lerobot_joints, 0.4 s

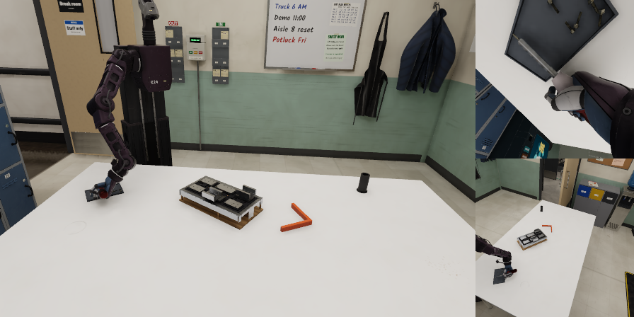R joints 55 41 -116 56 46 -70 -25, 388 -491 48, -20 -98 -7, 13 4 -99, 0, tips 30 53 86, 16 29 60, 5 28 60, -7 24 57, -18 24 56. Torso joints 773. Base. Camera 1540 -703 671, -68 61 -41, 66 75 2
{"j1.pos": 55.4, "j2.pos": 41.4, "j3.pos": -115.8, "j4.pos": 55.9, "j5.pos": 46.4, "j6.pos": -70.2, "j7.pos": -25.2, "grip.pos": 0, "thumb_x.pos": 30.1, "thumb_y.pos": 53.1, "thumb_z.pos": 86.3, "index_x.pos": 16.4, "index_y.pos": 29.4, "index_z.pos": 59.9, "middle_x.pos": 4.8, "middle_y.pos": 27.5, "middle_z.pos": 60.2, "ring_x.pos": -7.3, "ring_y.pos": 24.2, "ring_z.pos": 56.7, "little_x.pos": -17.8, "little_y.pos": 23.7, "little_z.pos": 55.8, "t1.pos": 772.6, "forward.pos": 0.0, "left.pos": 0.0, "turn_left.pos": 0.0}

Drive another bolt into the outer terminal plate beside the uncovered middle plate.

{"j1.pos": 57.2, "j2.pos": 43.1, "j3.pos": -115.6, "j4.pos": 59.3, "j5.pos": 45.9, "j6.pos": -71.9, "j7.pos": -25.0, "grip.pos": 0, "thumb_x.pos": 28.8, "thumb_y.pos": 55.1, "thumb_z.pos": 85.3, "index_x.pos": 18.1, "index_y.pos": 39.2, "index_z.pos": 45.7, "middle_x.pos": 4.3, "middle_y.pos": 38.3, "middle_z.pos": 50.0, "ring_x.pos": -9.2, "ring_y.pos": 35.2, "ring_z.pos": 44.8, "little_x.pos": -18.6, "little_y.pos": 34.5, "little_z.pos": 36.7, "t1.pos": 772.8, "forward.pos": 0.0, "left.pos": -0.1, "turn_left.pos": 0.0}
